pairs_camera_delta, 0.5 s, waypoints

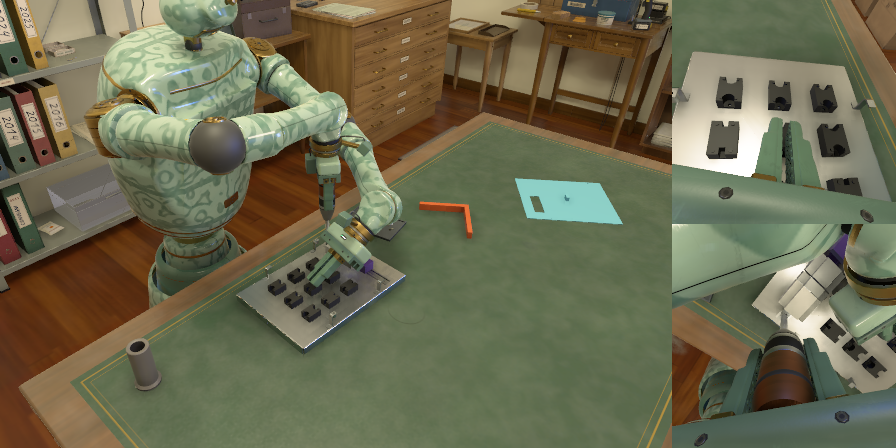R -20 -56 1180, 1 83 56, 14 56 -82, 38. L -45 118 1111, -68 73 -4, -55 -47 69, 6. Base. Camera 775, -1 -82 -57

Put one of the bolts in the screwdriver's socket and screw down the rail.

R: position x=+1 y=-3 z=-2 rotation rx=+0.1 ry=+0.0 rz=+0.1 grip=-10 | L: position x=+0 y=+4 z=+3 rotation rx=+0.6 ry=+0.2 rz=-0.4 grip=+2
